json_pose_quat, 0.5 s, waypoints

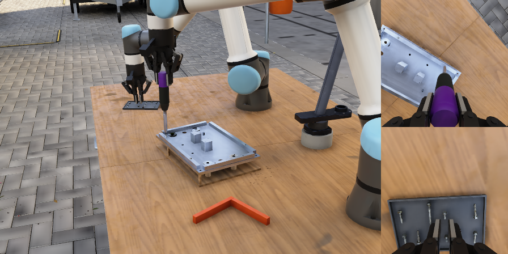R 517 -563 801, -3 1 -100, 92 -40 -3, 11. L 487 -77 1017, 0 0 -100, 71 -71 0, 31. Camera 708 1236 1393, -21 -90 -38, -97 24 -4
{"right": {"position": [0.517, -0.563, 0.801], "rotation": [0.011, -0.837, -0.547, 0.009], "gripper": 0.011}, "left": {"position": [0.487, -0.077, 1.017], "rotation": [0.000, 0.924, 0.383, 0.002], "gripper": 0.031}}

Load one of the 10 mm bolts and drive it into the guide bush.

{"right": {"position": [0.517, -0.563, 0.791]}, "left": {"position": [0.487, -0.077, 1.009], "gripper": 0.000}}
